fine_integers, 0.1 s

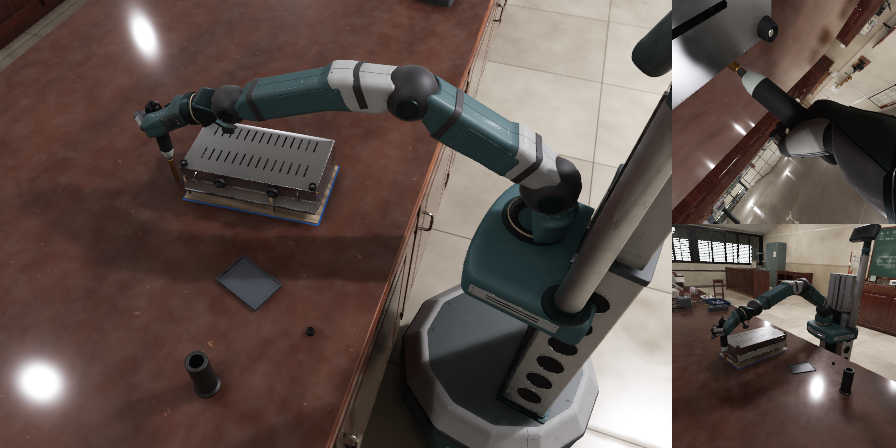R 876 275 177, 94 -29 -20, 26 95 -17, 0, tips 36 65 101, 20 36 72, 5 35 70. Base. Camera 13 847 944, 34 -53 -78, -84 -53 -1
87630,27470,17725,1111,17827,-3400,0,3622,6541,10145,1970,3561,7152,529,3531,6999,0,0,0

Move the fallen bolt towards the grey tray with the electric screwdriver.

86975,29695,17807,908,17855,-3176,0,3323,7491,9543,2174,4365,5351,642,4523,5391,8,1,-5
